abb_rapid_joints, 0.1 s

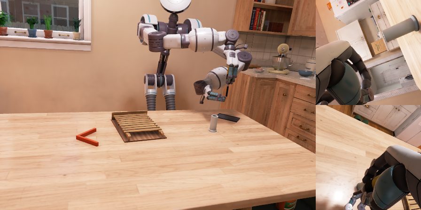R joints 104 8 -80 82 51 -101 89, 782 140 292, -14 1 -99, 92 -38 -13, 21, tips 22 39 152, 34 79 154, 9 81 154. L joints 88 37 -106 107 -35 -83 33, 783 135 168, 77 64 -7, -64 75 -18, 0, tips 24 -51 132, 28 -65 136, 9 -55 82. Torso joints 489. Base. Camera 2050 -702 539, -91 30 -29, 29 96 8
T_ROB_R: MoveAbsJ [103.6,8.1,-79.6,81.8,50.7,-101.1,88.8], vmax, fine, tool0;
T_ROB_R: g_MoveTo 20.5;
T_ROB_R: Set_thumb [22.1,39.4,152.5];
T_ROB_R: Set_index [33.6,79.4,154.0];
T_ROB_R: Set_middle [8.9,81.4,154.0];
T_ROB_L: MoveAbsJ [88.2,37.1,-105.9,106.5,-34.7,-82.7,33.0], vmax, fine, tool0;
T_ROB_L: g_MoveTo 0.0;
T_ROB_L: Set_thumb [24.2,-50.5,132.3];
T_ROB_L: Set_index [28.4,-64.8,135.9];
T_ROB_L: Set_middle [9.0,-54.7,81.6];
Set_torso [488.8];
Set_base [0.0,0.0,0.0];

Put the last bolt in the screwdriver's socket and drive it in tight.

T_ROB_R: MoveAbsJ [104.9,7.2,-81.8,80.2,52.9,-103.4,95.9], vmax, fine, tool0;
T_ROB_R: g_MoveTo 5.9;
T_ROB_R: Set_thumb [22.3,61.3,144.6];
T_ROB_R: Set_index [31.6,70.7,151.2];
T_ROB_R: Set_middle [8.8,68.1,148.7];
T_ROB_L: MoveAbsJ [88.2,37.1,-105.9,106.5,-34.7,-82.7,32.9], vmax, fine, tool0;
T_ROB_L: Set_thumb [24.5,-52.5,131.8];
T_ROB_L: Set_index [28.6,-61.3,134.1];
T_ROB_L: Set_middle [9.0,-54.8,81.3];
